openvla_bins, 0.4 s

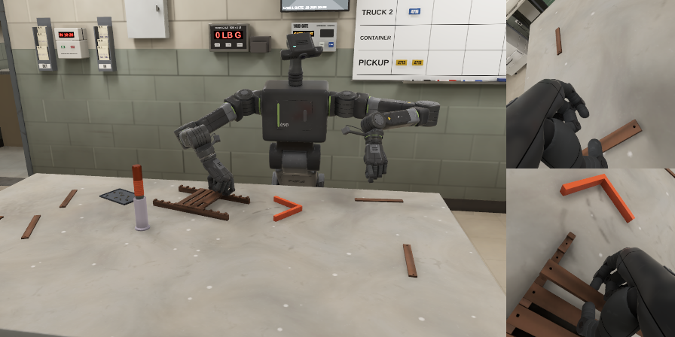R -120 94 1564, -15 90 40, 89 31 -35, 7, tips 17 31 106, 18 62 108, 6 45 63, -10 43 56, -22 41 51. L 424 47 1591, 1 95 31, 10 -31 94, 18, tips 17 -24 106, 17 -70 108, 6 -43 74, -10 -40 66, -22 -40 59. Base. Camera 618, -1 -95 -31

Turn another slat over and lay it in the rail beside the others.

129 144 133 120 129 135 0 128 128 128 128 128 128 128 128 128 128 128 128 128 128 128 128 128 128 128 128 128 49 128 128 128 128 128 128 128 128 128 128 128 128 128 128 128 128 128 128
